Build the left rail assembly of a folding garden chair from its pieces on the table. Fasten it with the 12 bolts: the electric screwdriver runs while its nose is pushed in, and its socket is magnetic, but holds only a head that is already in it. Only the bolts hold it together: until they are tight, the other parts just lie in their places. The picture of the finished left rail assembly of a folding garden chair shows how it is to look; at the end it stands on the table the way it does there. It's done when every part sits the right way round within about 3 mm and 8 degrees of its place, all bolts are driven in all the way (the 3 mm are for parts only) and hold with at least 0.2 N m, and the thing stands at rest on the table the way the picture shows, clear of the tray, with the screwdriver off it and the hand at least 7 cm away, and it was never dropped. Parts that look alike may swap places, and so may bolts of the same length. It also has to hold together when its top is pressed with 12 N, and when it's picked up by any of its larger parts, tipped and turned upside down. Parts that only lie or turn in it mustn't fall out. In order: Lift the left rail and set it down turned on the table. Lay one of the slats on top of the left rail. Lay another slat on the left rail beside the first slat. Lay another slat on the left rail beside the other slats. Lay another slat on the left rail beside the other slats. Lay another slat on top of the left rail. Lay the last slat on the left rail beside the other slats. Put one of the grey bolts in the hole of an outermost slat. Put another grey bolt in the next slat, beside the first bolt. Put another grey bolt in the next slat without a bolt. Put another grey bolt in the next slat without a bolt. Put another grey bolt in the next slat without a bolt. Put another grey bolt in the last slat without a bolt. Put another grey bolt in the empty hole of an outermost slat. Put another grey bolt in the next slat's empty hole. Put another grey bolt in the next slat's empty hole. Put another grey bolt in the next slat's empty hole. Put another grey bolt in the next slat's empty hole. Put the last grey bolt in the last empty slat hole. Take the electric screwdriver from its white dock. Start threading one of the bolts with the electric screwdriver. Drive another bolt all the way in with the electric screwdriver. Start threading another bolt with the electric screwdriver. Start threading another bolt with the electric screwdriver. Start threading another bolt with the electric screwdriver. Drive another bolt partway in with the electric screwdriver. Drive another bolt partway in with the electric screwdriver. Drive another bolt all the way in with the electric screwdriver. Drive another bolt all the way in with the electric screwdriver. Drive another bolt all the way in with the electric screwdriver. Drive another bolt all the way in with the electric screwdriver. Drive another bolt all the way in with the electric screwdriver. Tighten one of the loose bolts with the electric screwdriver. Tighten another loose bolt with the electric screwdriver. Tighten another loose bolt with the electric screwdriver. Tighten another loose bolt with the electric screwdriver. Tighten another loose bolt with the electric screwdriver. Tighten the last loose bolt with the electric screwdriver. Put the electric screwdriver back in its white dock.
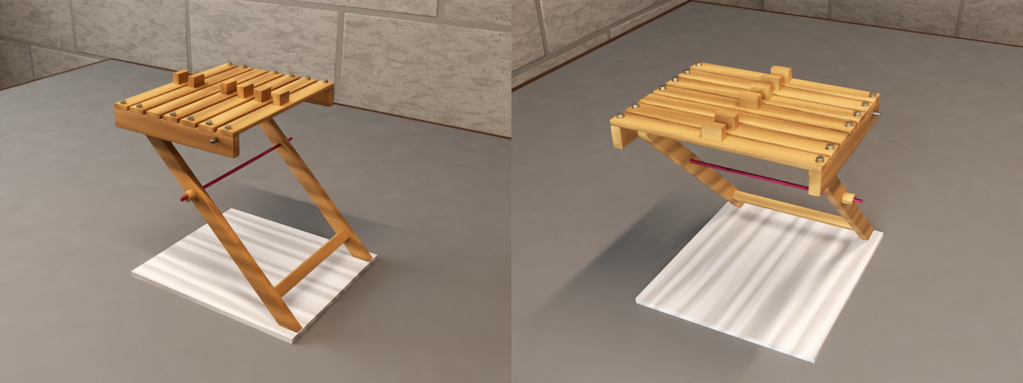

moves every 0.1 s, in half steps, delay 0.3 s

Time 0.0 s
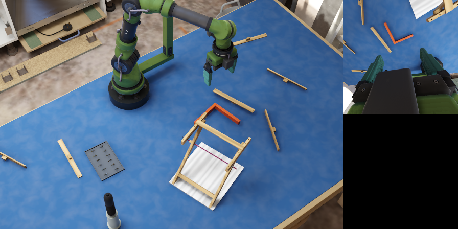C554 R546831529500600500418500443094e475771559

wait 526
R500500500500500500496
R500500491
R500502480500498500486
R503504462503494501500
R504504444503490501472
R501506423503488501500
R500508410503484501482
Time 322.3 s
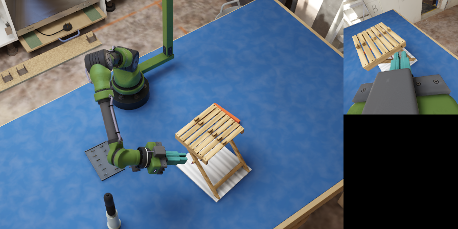C554 R517844454592533520522500402006e446792512

R538520516508490479500
R517526508503496492500
R503518503
hold
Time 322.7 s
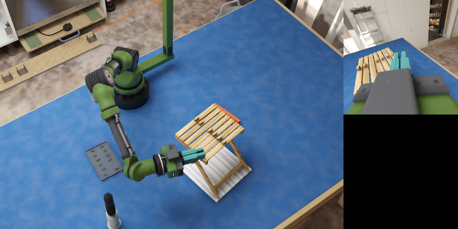C554 R531839455595500530530502405006e446804502

R500502500
hold
hold
hold
hold
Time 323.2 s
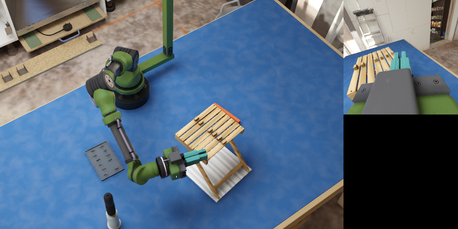C554 R532841456595498531531502405006e446807500

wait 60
R500502500
R501508502
R503510501
R502508499
R500506500
hold
R500502500
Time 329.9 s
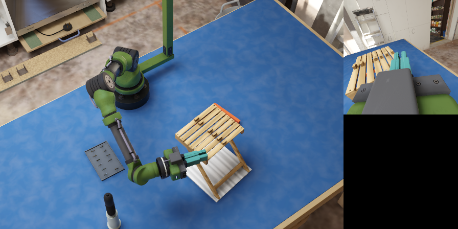C554 R532843456595498531531502405006e446808500

R500502500
R500502500
R500502500
hold
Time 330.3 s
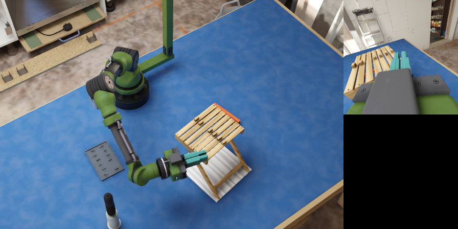C554 R532844456595498531531502405006e446808499

hold
R500502500
hold
hold
hold
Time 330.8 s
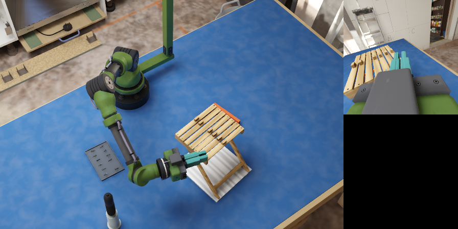C554 R533844456595498531531502405006e446808499

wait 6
R500502500
hold
R500504500
hold
R500504500
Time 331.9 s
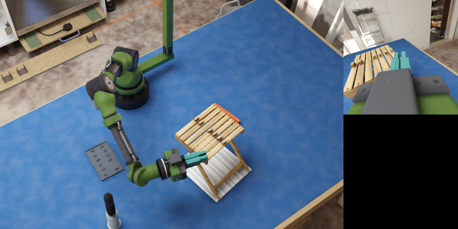C554 R532844456595498531531502405006e446808499

hold
R500502500
R500502500
hold
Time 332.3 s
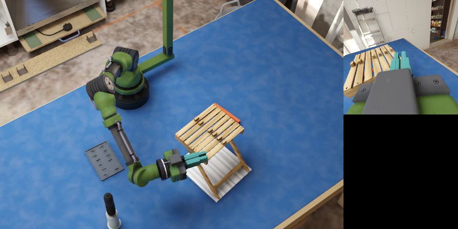C554 R533845456595498531531502405006e446809499

R501502502
hold
R500502500
hold
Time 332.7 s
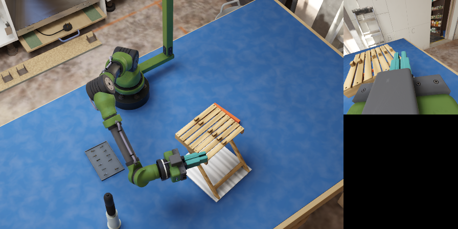C554 R533845456595498531531502405006e446809499

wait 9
R500502500500500500514
R500502500500500500506
hold
hold
hold
hold
hold
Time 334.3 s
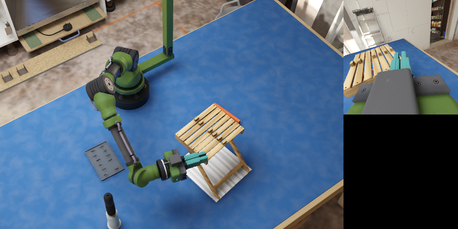C554 R533846456595497531531502405007e446809499

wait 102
R497498499
R490490498
R480482489497502503500
R466474478492506512500
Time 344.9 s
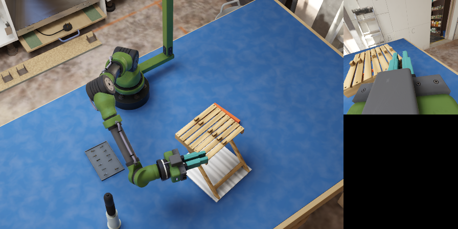C554 R533846456595498531531502405012e446809499

R456482469484508524500
R450512471477510538500
R449548487476510545500e510452533
R448576512481504546500
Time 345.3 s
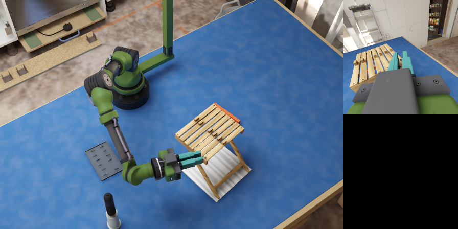C554 R527842453596505528528500404012e445806501

R448590531485498541500
R447594543492492536500
R445590548495490535500
R441586550497490534500
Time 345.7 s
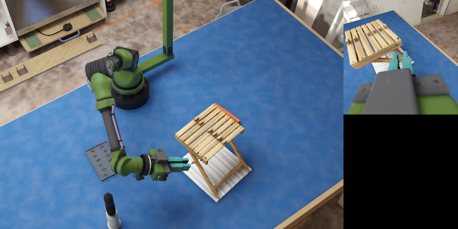C554 R516853452590539521525493403012e446797507

R435580550497490534500
R425572548496492537500
R413562540493494538500
R403550533490494537500
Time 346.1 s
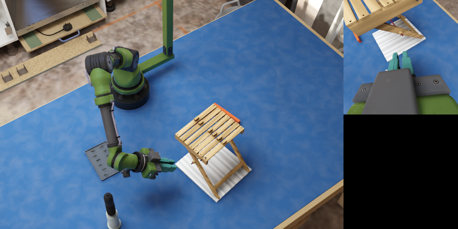C554 R504872462576560524533496406012e446793511

R398538527489496535500
R393524520487498534500
R390514517486498532500
R388506518487496530500
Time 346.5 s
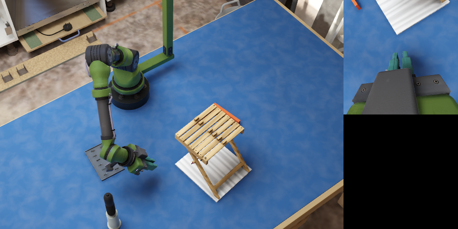C554 R485885471556580523537500407012e446789515

R390504524489492529500e508476534
R392502527488490527500e514478531
R404508529489490524500
R423524525491492519500
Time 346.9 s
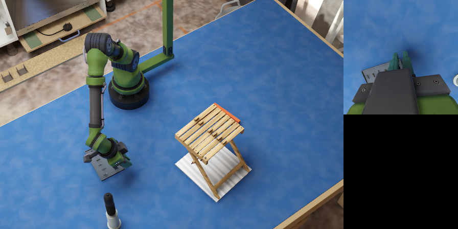C554 R461888475536592514539499408012e446783523

R448536516495496513500
R475534507
R492524501
R498512501
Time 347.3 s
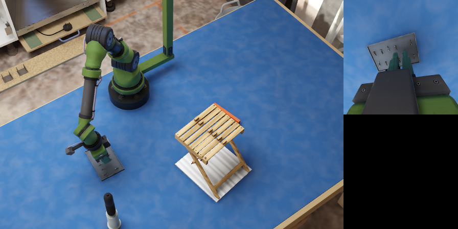C554 R442891480520598509545499411012e446780528

hold
hold
hold
hold
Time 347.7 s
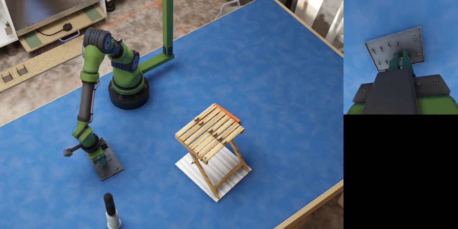C554 R440896481518598509545500411012e445782526

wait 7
R502504499
R502510499500498500500
R503514501
R500516500
R500514500
R500510500
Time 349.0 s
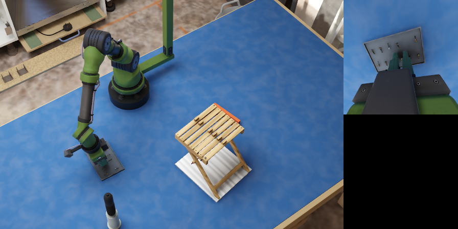C554 R440897481518598509546500411012e445782525

R500506500
hold
R500502500500498500488
hold
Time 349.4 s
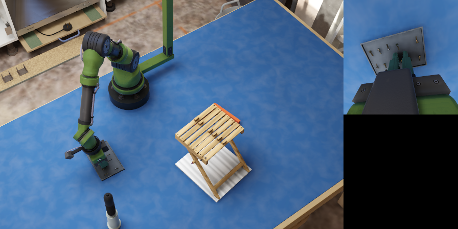C554 R440899481518598509546500411012e444783524

hold
hold
hold
hold
hold
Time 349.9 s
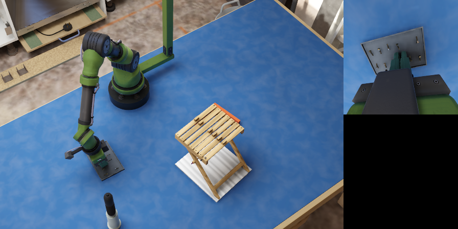C554 R440899481518598509546500411006e444783523

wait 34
R500494500
R502484499
R511462495499502498500
R524442490502504495500
R548440479504508489500
R573450468505510482500
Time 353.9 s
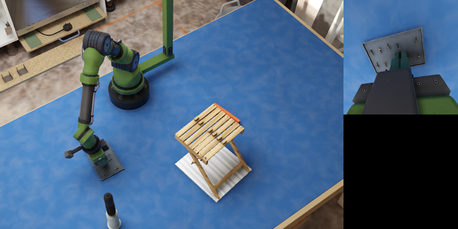C554 R441897481518598509546499411006e444783524

R591458463507512477500
R599460461508512473500
R600458463507510471500
R600456463506508469500
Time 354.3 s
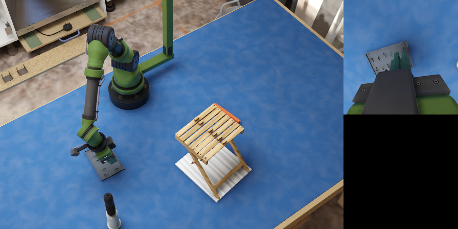C554 R453885476528595510541498409006e448780528

R600452463507506466500
R599446466506506465500
R595438467507508462500
R591434469508508459500
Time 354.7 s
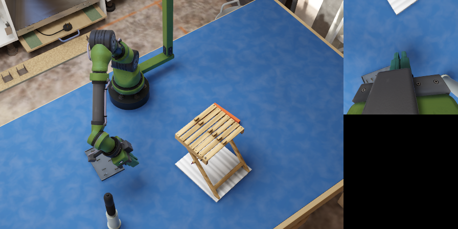C554 R474876468548587513533495406006e449781525

R588428471511508456500
R585422476513508455500
R583418481515506454500
R584416487519502453500e505518476
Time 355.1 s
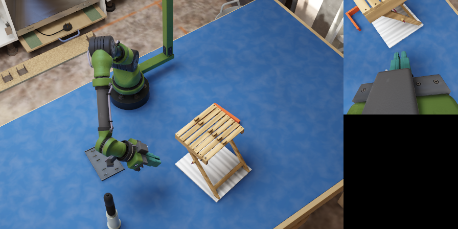C554 R494862461571568515527493404006e449784520

R586418493521498449500
R588426501524494446500
R577458512521490447500
R563498520517486453500
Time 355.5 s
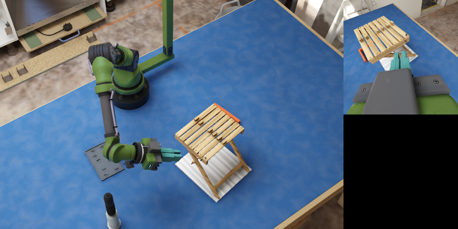C554 R513845457590538520522497403006e449788516

R540522517511490469500
R517528508503496488500
R503520503
hold
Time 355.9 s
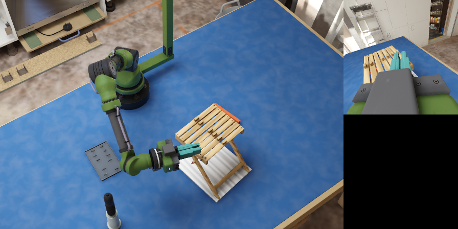C554 R528838460595501530530502405006e449797506

hold
hold
hold
hold
